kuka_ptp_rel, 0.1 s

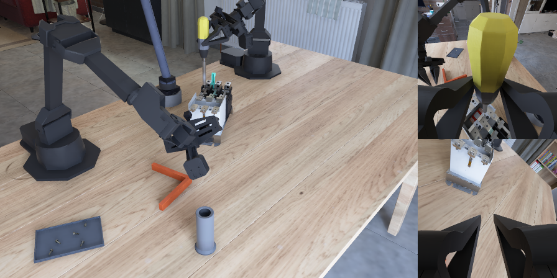R joints 12 18 103 57 73 26, 422 -223 117, -18 78 -60, 69 54 49, 18. L joints 56 13 78 55 57 108, 242 -51 299, -28 -82 -49, -95 33 -1, 30. Camera 1019 -832 664, -59 60 -54, 72 69 -1

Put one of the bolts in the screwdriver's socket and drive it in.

R: PTP_REL {A1 -2.15, A2 -1.20, A3 1.40, A4 -2.88, A5 0.06, A6 -4.01}
L: PTP_REL {A1 0.43, A2 0.00, A3 1.29, A4 0.73, A5 0.00, A6 -1.44}
L: GRIP(20.1)
